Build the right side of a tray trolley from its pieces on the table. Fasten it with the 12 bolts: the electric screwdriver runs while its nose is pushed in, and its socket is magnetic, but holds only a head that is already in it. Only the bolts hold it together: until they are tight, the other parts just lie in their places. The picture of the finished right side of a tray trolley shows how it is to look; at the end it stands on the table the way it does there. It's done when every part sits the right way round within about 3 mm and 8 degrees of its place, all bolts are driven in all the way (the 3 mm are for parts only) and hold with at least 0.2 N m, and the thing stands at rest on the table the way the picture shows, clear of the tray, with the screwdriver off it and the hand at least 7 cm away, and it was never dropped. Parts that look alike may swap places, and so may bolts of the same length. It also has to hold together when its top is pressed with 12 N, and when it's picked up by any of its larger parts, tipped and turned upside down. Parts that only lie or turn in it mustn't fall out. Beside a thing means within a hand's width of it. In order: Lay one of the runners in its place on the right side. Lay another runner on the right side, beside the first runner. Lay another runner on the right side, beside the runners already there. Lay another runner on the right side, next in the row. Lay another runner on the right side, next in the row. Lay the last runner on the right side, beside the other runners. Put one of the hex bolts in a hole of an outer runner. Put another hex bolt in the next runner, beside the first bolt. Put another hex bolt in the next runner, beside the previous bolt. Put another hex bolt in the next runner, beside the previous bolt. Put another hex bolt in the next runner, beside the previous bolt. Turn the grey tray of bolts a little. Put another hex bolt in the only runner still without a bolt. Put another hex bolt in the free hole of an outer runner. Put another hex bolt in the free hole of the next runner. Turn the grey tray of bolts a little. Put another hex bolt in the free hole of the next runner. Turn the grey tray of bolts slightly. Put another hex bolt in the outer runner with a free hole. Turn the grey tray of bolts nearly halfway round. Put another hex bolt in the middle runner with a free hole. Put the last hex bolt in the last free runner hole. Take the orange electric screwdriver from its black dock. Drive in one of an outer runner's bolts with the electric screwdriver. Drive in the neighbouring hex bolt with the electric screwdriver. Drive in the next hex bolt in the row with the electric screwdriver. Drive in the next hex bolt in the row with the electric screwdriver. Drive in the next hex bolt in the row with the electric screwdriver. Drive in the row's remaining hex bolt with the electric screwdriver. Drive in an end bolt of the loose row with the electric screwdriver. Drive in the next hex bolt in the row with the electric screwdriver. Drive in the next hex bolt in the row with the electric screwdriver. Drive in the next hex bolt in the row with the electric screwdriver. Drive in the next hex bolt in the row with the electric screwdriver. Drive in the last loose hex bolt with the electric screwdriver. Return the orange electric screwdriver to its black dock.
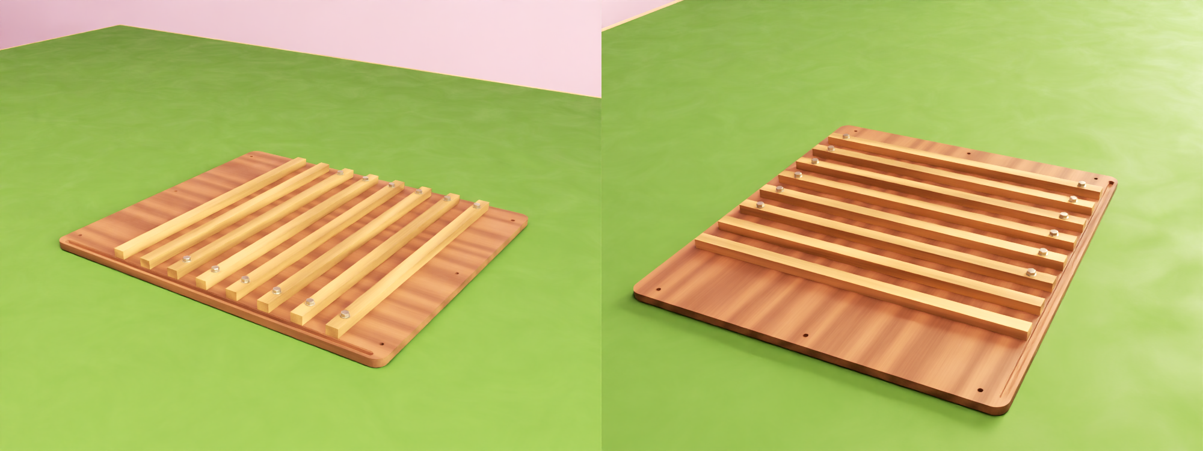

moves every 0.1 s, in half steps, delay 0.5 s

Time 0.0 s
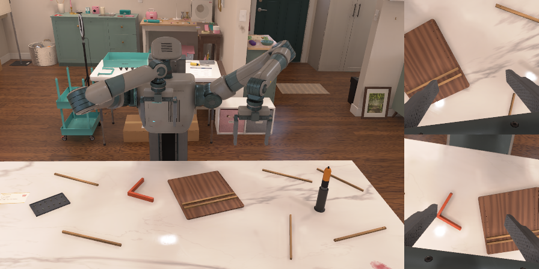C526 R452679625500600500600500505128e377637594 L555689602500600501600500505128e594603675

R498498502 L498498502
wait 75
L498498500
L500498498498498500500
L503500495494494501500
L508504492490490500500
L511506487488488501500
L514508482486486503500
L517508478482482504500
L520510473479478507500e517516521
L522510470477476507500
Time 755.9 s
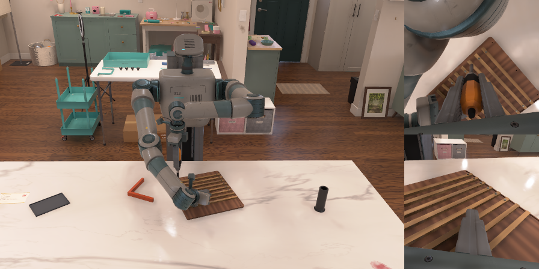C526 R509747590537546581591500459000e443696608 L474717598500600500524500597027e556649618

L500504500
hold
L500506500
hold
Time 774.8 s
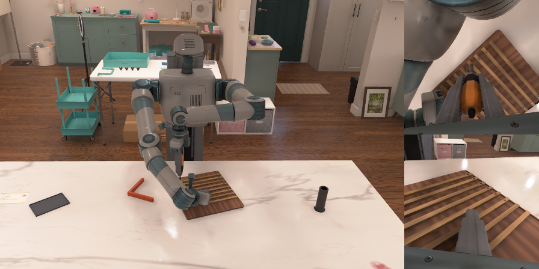C526 R509747590537546581591500459000e443696608 L477719592500600500524500597027e557651618

L526486470
L524492470
L517494478
L509496488
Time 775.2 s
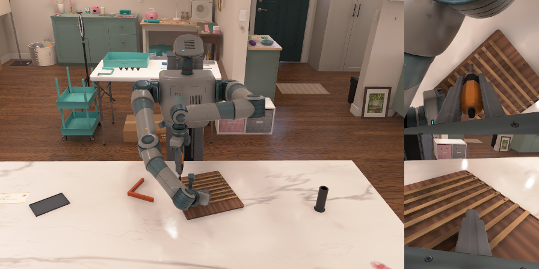C526 R509747590537546581591500459000e442697607 L477716591500600500524500597027e557649619

hold
hold
hold
hold
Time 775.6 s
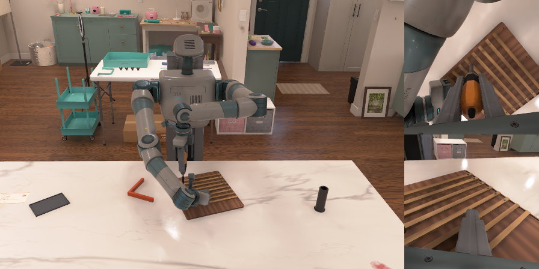C526 R509747590537546581591500459000e442697607 L481714586500600500524500597027e559648619

hold
hold
hold
hold
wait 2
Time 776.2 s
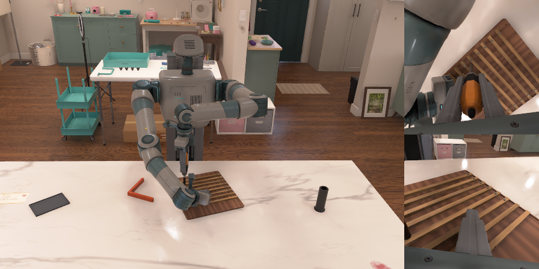C526 R509747590537546581591500459000e442697607 L482713584500600500524500597027e560648619

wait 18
L498498502
L495500503
L491502506
L489502507
L489504507
L489504505
L491504504
L493504504
L497504503
L498504502
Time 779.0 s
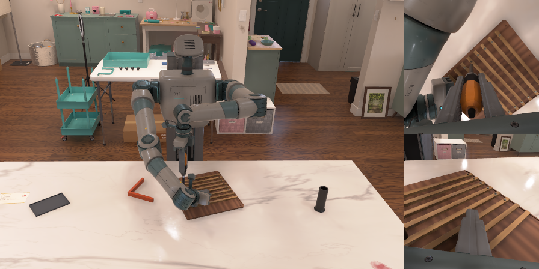C526 R509747590537546581591500459000e442697607 L481714585500600500524500597027e559648619

L500504502
L500504502
L500502500
L500502500
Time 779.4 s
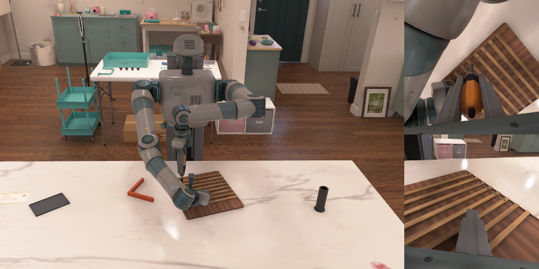C526 R509747590537546581591500459000e442697607 L479715585500600500524500597027e557649619

L502504500
L502506500
hold
L500508500
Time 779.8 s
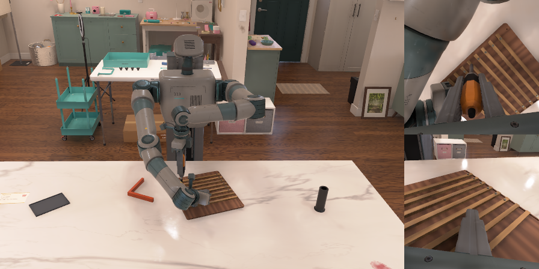C526 R509747590537546581591500459000e442697607 L479717585500600500524500597027e557650618

hold
L500508500
L502508500
L502510500
